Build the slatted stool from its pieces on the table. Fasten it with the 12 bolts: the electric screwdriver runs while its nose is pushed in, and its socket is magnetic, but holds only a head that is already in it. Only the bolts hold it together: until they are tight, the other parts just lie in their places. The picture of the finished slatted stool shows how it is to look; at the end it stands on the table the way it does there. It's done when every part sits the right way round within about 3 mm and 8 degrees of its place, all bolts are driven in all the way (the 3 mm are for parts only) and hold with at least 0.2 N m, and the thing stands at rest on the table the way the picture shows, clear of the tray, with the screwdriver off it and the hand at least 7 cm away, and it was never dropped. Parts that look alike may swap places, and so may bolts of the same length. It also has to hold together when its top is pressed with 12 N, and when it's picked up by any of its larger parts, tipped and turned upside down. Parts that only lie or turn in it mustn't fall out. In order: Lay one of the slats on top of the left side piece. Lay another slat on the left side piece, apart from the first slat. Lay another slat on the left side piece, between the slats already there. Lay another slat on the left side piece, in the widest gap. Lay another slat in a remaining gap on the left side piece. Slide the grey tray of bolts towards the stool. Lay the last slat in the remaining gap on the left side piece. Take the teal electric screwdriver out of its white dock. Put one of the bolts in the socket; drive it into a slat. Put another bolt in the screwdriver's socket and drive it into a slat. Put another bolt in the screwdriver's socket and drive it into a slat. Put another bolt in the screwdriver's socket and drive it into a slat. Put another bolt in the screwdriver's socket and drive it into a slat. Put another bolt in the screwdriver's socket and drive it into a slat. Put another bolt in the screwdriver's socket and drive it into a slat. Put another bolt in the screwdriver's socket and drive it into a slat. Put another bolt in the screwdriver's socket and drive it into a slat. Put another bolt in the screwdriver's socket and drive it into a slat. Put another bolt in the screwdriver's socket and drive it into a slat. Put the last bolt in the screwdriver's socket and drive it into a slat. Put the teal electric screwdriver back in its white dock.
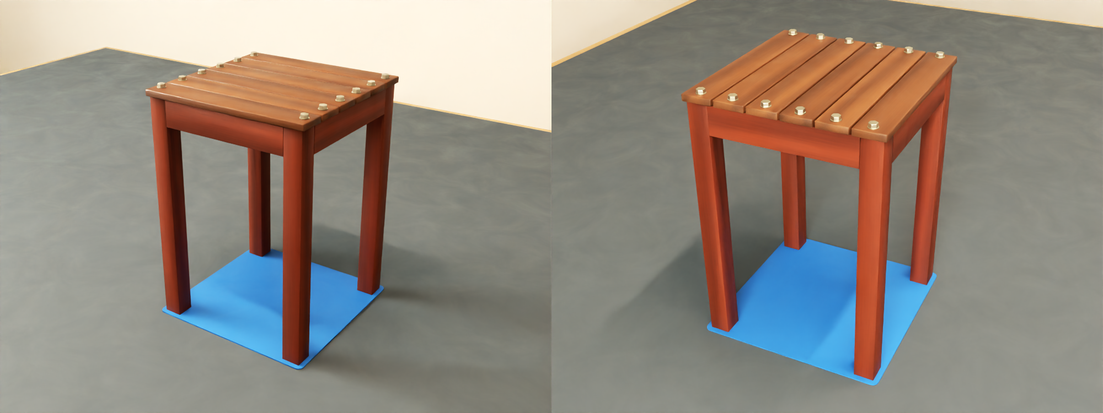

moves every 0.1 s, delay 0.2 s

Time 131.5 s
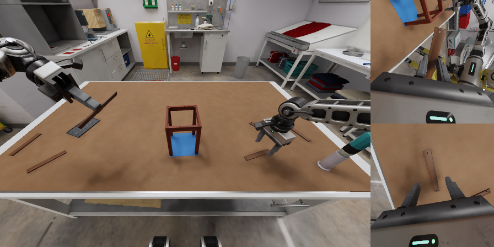C544 R588616329500600500470500595062e618529272 L438555321578557475543422455022e379525264 E500544

R500500500500500500497
R500500500500500500497
R500500500500500500497
R500500500500500500497
R500500500500500500497
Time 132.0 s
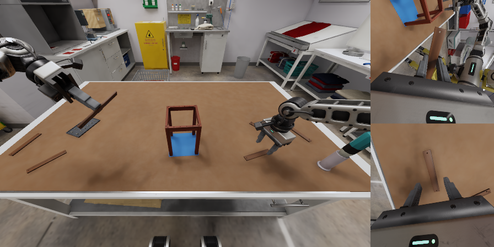C544 R588616329500600500470500595055e618529272 L438555321578557475543422455022e379525265 E500544

R500500500500500500497
R500500500500500500497
R500500500500500500496
hold
hold
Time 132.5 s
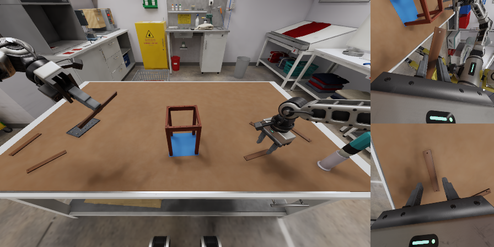C544 R588616329500600500470500595046e618529272 L438555321578557475543422455022e379525265 E500544

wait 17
L504501502500499501500
L509502504500498503500
L518505507500496507500
L527508509500494510500
L535509512500492513500
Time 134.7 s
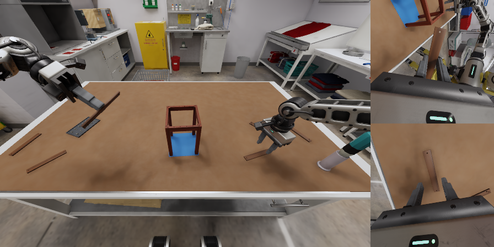C544 R588616329500600500470500595046e618529272 L442556323576561477548424456022e380524266 E500544

L540510514500490515500
L543511516500489516500e520483524
L543511516500489516500
L543509516500489516500
R500499500 L544507515500490516500
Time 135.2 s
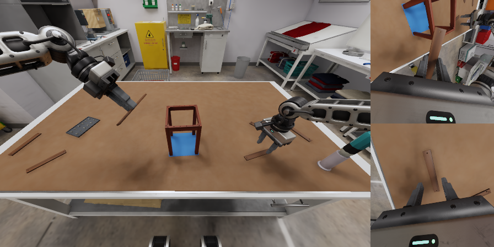C544 R589616332500600500470500595046e619530274 L464562332559580489574441468022e390518279 E500544

L544508515499490516500
L544509515500489516500
L543509515500489516500e556478525
L542508515500489516500
L542508515500489516500
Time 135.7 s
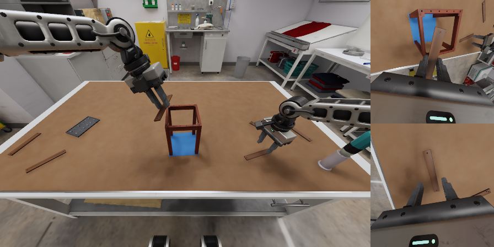C544 R589616332500600500470500595046e619530274 L488567340534594497593466484022e414506295 E500544

L541508514500490516500
L539508513500491515500
L535508512500492513500
L527509509500494510500
L518510505500496506500
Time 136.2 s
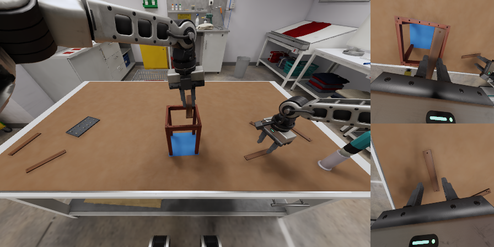C544 R589616332500600500470500595046e619530274 L509571348506600500600494502022e450505302 E500544

L509510503501497503500
L503510501
L501509500
L500507500
hold
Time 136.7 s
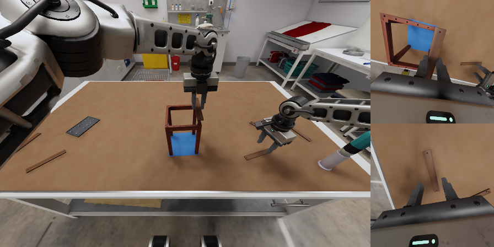C544 R589616332500600500470500595046e619530274 L514576349500600500600500506022e460510303 E500544

L500501500
hold
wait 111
L500502500
L499508500
L499514501
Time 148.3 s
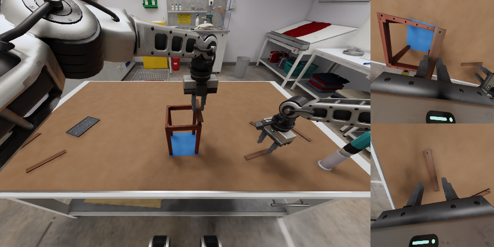C544 R589616332500600500470500595046e619530274 L514578349501600501600499506022e459510303 E500544

L499512501
L500506500
hold
hold
hold
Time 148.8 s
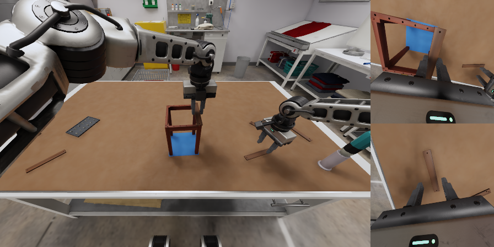C544 R589616332500600500470500595046e619530274 L513581349500600501600500506022e459512303 E500544

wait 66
L500501500
L500502500
L500503500
hold
hold
hold
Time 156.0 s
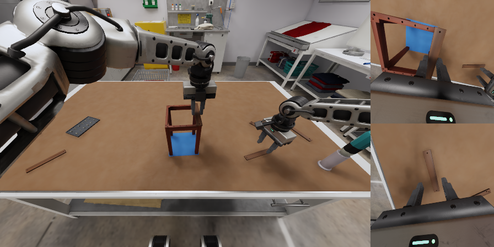C544 R589616332500600500470500595046e619530274 L513582349500600501600500506022e459512304 E500544

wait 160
R500502500
R500511501
R500526502
R500536501500499500500
R499534500
R499522499
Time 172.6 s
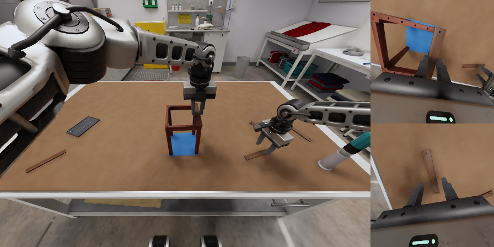C544 R589623332500600500470500595046e617534277 L514582349500600501600500506022e459512304 E500544

hold
R500501500
hold
hold
hold
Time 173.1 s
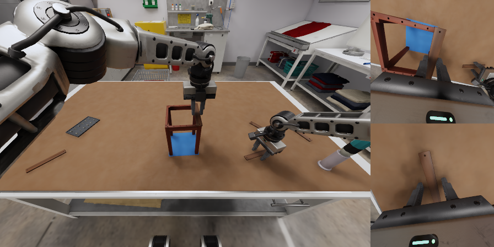C544 R589631332500600500469500595046e616536278 L513582349500600501600500506022e459512304 E500544

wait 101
R500500500500500500497 L500500500500500500505
hold
R500500500500500500497
hold
R500500500500500500497
hold
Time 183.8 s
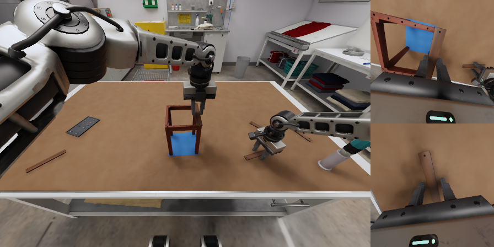C544 R589631332500600500469500595040e616536278 L513582349500600501600500506022e459512304 E500544

R500500500500500500497
hold
R500500500500500500497
hold
R500500500500500500497
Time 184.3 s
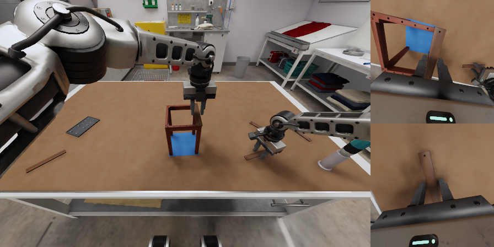C544 R589631332500600500469500595031e616536278 L514582349500600501600500506027e459512304 E500544

hold
R500500500500500500497
hold
R500500500500500500497
hold
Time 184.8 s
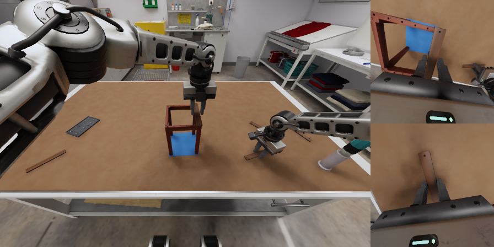C544 R589631332500600500469500595025e616536278 L513582349500600501600500506027e459512304 E500544

R500500500500500500497
hold
R500500500500500500497
R500499500 L500499500
R500497500 L500497500
R500493500500500500497 L500493500
R500490500 L499490500
R499487500500500501500 L497489500
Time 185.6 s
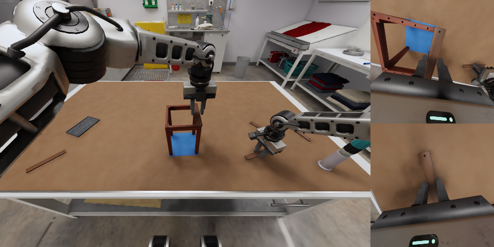C544 R589630332500600500469500595022e616536278 L513581349500600500600500506027e459512303 E500544

R498484499500500502500 L495488499500501500504
R495479498498500504500 L486490498500502500500
R491475496497500507500 L476492497500503500500
R486467495496501512500 L464496495500505500500
R483461494495501515500 L456498493500506500500
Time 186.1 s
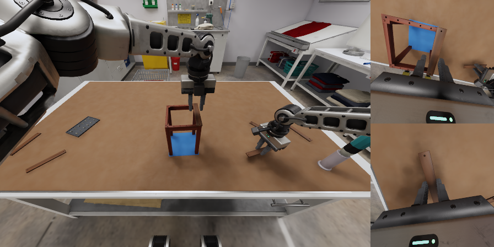C544 R586620331494600498469500595022e619532275 L507576349500600501600500504031e453507303 E500544

R480456494494501516500 L451499492499506500500
R479456494494501517500 L449499493499507500503
R479456495494501518500 L448501494500507500500
R480455494494501518500 L449503494500507501505
R480455494494501517500 L450507493499507501500
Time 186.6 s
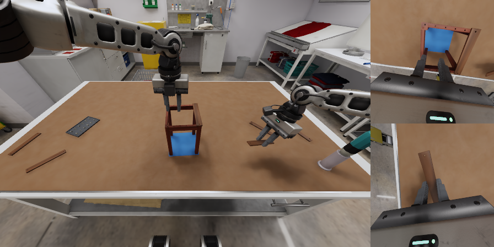C544 R577599328468594490471501596022e622529269 L484575345501600500600499493034e428503299 E500544

R481455494493501517500e501493497 L451510493499507500500
R481455493493501518500 L451512493500507500500
R480455493494500518500 L451514492500506500504
R481457493494501517500 L451515492500506501500
R482459495494501516500 L451516492500507501500
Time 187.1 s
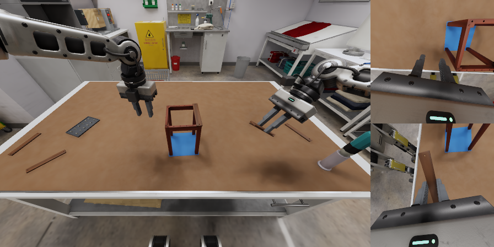C544 R567575325439577481472502596022e623527267 L458580341501600500598499480040e406506291 E500544

R485465496495501513500 L451516492500507500500
R488472497496500510500 L451516493499507500503e469522478
R493483498498500507500 L451516493499507501500
L450515493500507501500
L451515492500507500500
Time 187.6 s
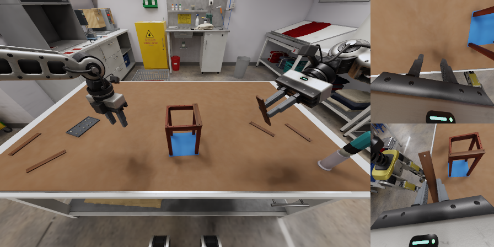C544 R558556322422558475473504596022e623527267 L429589337501600500594499466043e390515279 E500544

L451516492500506500503e480518477
L451516493500506500500
L451516493500507501500
L451515494500507501500
R500500500 L451514494500507500500
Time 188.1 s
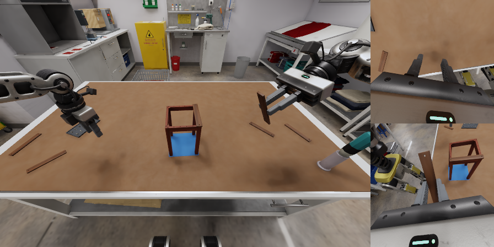C544 R558555320422557476473504596022e622526264 L402597331501600500589499454046e379523265 E500544

L450515493500507500500
L450516493500507500500
L450517494500507501500
L450517494500507501500
L451517494501507500500
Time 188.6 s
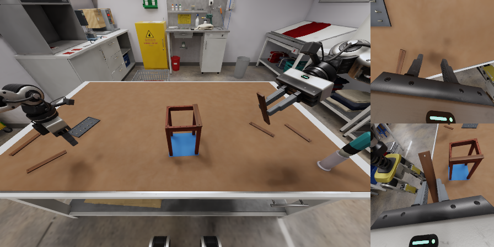C544 R558555320422557476473504596022e622526264 L377605328501600499583499444046e376528259 E500544

L452516493501507500500
L454515494500507501500
L458513496500506501500
L464511496500505501500
L471509495500504500500
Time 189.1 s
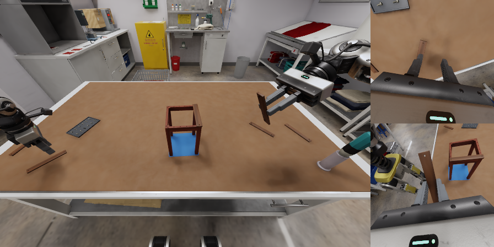C544 R558555320422557476473504596022e622526264 L352613325501600500575499434046e378533263 E500544

L483506496500503500500
L493502499
hold
hold
hold
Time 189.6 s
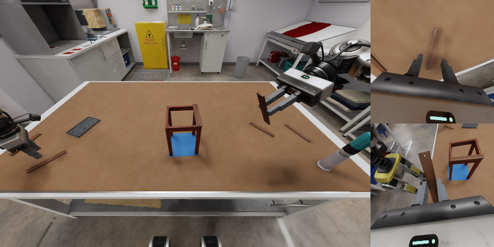C544 R558555320422557476473504596022e622526264 L342616323501600500572499430046e380537267 E500544

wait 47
R499500501500499499500
R495501502502498499500
R490503503503495498500
R484505504505492496500
R478506506507490495500
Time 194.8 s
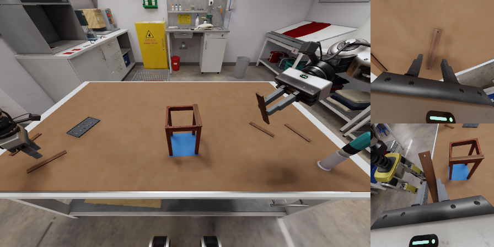C544 R556556321423558475471502596022e621525267 L341616323500600500572500430046e380537267 E500544

R473506508509487494500
R471506508510485494500e479490526
R469506509511485494500 Le499497499
R469505509511485493500e475491526
R469505509511485493500 Le500498500
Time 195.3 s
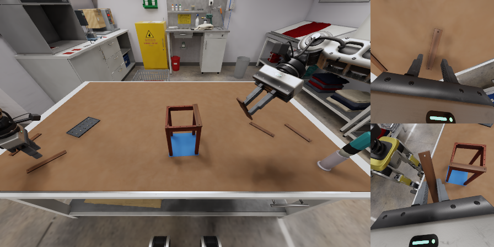C544 R543559324436570468449493586022e611522279 L342617323500600500572500430046e380537267 E500544

R469507510511485493500e472489524
R469509510510485493500 L500502499e499503498
R469506511510485494500e468489522
R469509510510486493500 Le499502498
R468506511511486493500e464490518
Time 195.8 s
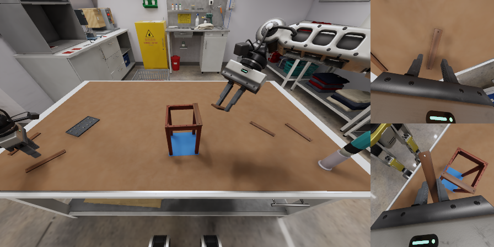C544 R526563332457584468424486563022e596518295 L342617324500600500572499431046e381536269 E500544

R468508510511485493500 Le499503498
R468505512511485494500e462491514
R470508511510485493500 Le499502498
R470505512511485494500e460493509
R469507511511485493500
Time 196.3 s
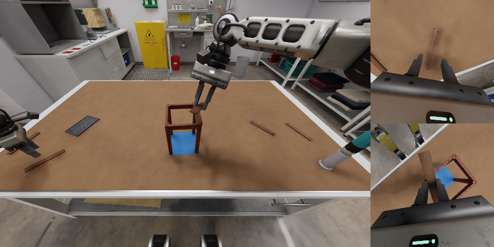C544 R510565338475593475409486539022e575514303 L342615325500600500572500431046e381535270 E500544

R469503512511485493500
R469506511510485493500
R470505512510486494500
R472506511510487495500
R476507509508489495500
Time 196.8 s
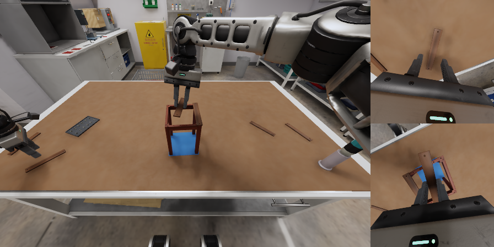C544 R493569344493599489401494510022e552513305 L342616325500600500572500431046e381536270 E500544

R483508507506492496500
R490509505504495498500
R495510503502497499500
R498510501501499500500
R499508500
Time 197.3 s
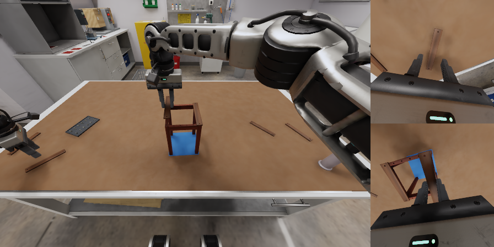C544 R484573348500600499400500494022e541516304 L342616325500600500572500431046e381536270 E500544

R501506500
hold
hold
hold
hold
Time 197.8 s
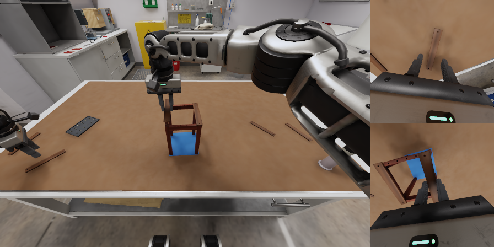C544 R484576348500600500400500493022e541517304 L342616325500600500572500431046e381536270 E500544

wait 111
R500504499
R500511499
R500515499
R500510499
hold
hold
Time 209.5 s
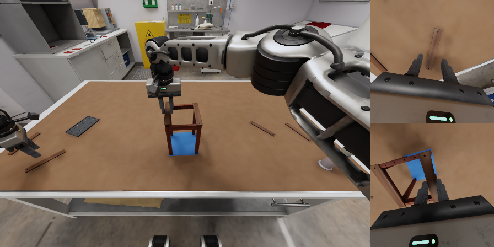C544 R484581347500600500400500494022e542519305 L342616325500600500572500431046e381536270 E500544

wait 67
R500501500
R500502500
R500503500
hold
R500501500
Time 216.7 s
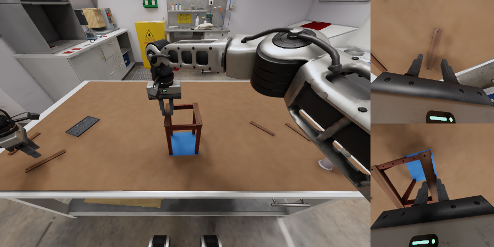C544 R484581347500600500400500493022e542519305 L342616325500600500572500431046e381536270 E500544

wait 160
L500501500
L500508500
L500519499
L499528498
L499531497500499500500
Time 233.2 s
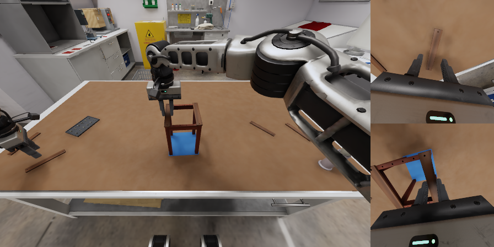C544 R484582347500600500400500493022e542519305 L342620325500600500572500431046e382538271 E500544

L499525498
L500514498
L500505499
hold
hold
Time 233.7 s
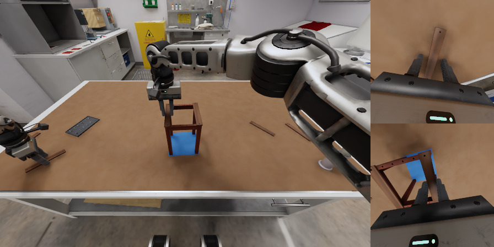C544 R484582347500600500400500493022e542519305 L342630324501600500573499431046e385546274 E500544

hold
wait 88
R500500500500500500505 L500500500500500500497
hold
L500500500500500500497
L500500500500500500497
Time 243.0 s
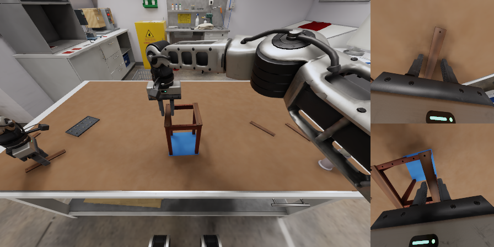C544 R484582347500600500400500493027e542519305 L342630324500600500573500431042e385546274 E500544

L500500500500500500497
L500500500500500500497
L500500500500500500497
L500500500500500500497
L500500500500500500497
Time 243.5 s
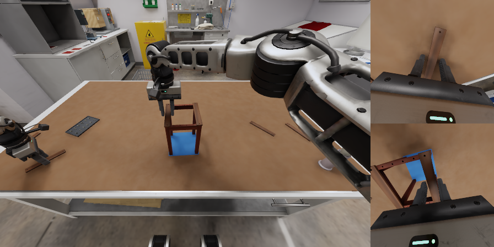C544 R484582347500600500400500493027e542520305 L342630324500600500573500431036e385546274 E500544

L500500500500500500497
L500500500500500500497
L500500500500500500497
L500500500500500500497
L500500500500500500497
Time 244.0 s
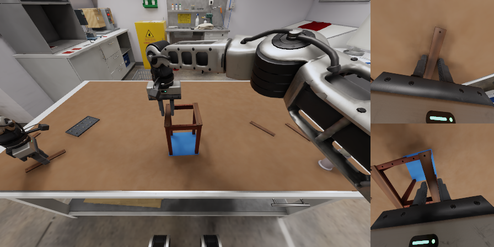C544 R484582347500600500400500493027e542520305 L342630324500600500573500431028e385546274 E500544

L500500500500500500497
L500500500500500500497
L500500500500500500497
L500500500500500500497
hold
L500500500500500500497
hold
R500498500 L500499500
R500496500 L500497500
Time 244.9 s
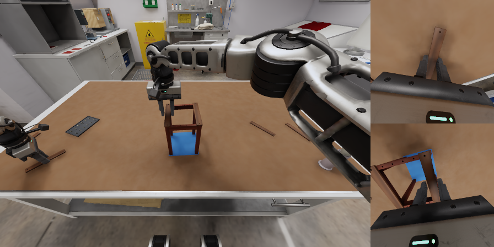C544 R484582347500600500400500493027e542520305 L342630324500600500573500431022e385546274 E500544

R500492500 L499494500500500500497
R500488500 L499490500
R500485500 L502487500
R500484500 L506485501500501499500
R500485500 L513482501500502496500
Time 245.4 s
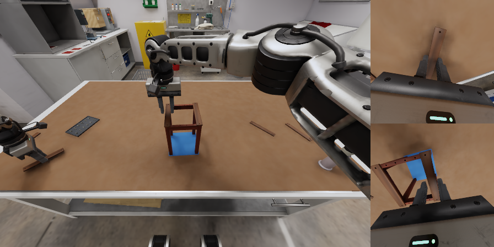C544 R484577347500600500400500493027e542517305 L342626323500600500573500431022e383542272 E500544

R500488501500501500500 L521478500499503494500
R500493500500516500500 L531474500499504491500
R500497499500536500500 L539472499499504489500
R501500500500546500500 L544470499499505488500
R500500500500549500500 L547468500499506487500
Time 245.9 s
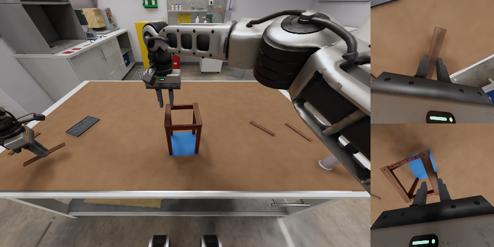C544 R484571347500600500402500519027e541514304 L355614324513599499568490427022e378533264 E500544

R500501500500549500500 L547468501499506486500
R500500500500549500500 L546468501499506486500e498490494
R500500500500549500500 L544469500499506486500
R500500500501548500500 L543470499499505487500
R504501500501533501500 L544470499498505487500
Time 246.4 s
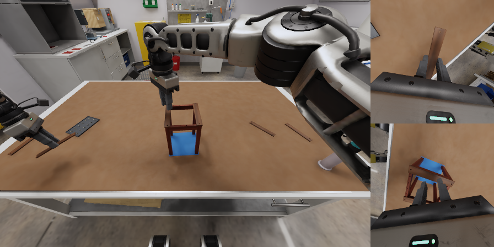C544 R484572347500600500454500589027e541513303 L380597324535593495555475421022e376528259 E500544

R511500501501515501505 L546467500498506486500
R522499502501507502500 L546467500499506486500
R531499503501506504500 L545469500499506487500
R541499504501508505500 L544469499499506487500
R548501504502509506500 L544468499499506486500
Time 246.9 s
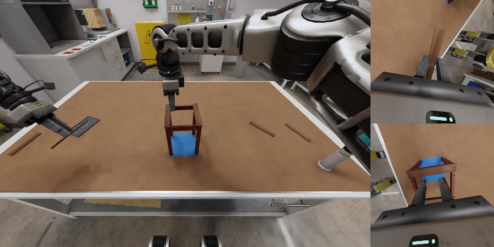C544 R494572348496600502489497599032e552510304 L406579323557581487537460416022e376527258 E500544

R551502504502510506500 L544467500499505486500e504493508
R551502504502510506504e552497489 L545467501499506487500
R550506504502510506500 L543468502499506488500
R548511505502510506500 L540470501499505488500
R547517506501510506500 L534476500499504490500
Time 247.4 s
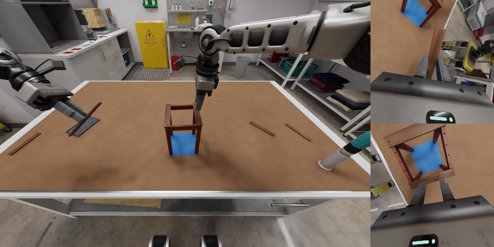C544 R519573350486599508506493600036e581508300 L427563324572567479519453414022e378523263 E500544

R546520506501510506505 L526481499499503492500
R546520506502510506500 L516489499500502495500
R545519505502510506500e532511481 L506496499
R546520505502510505500 L500499500500500499500
R547520505502510505504
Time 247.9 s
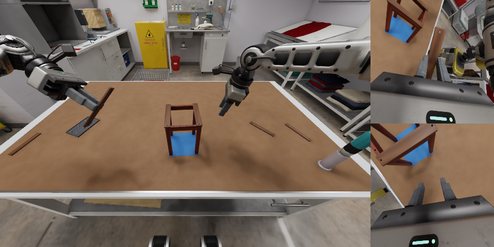C544 R544584353477596514526492596041e601516291 L439555323578558475509450414022e380522267 E500544

R547520505502510506500
R547520506502510506500
R547519506502510506500
R548518506503510506500
R548518505503510506500
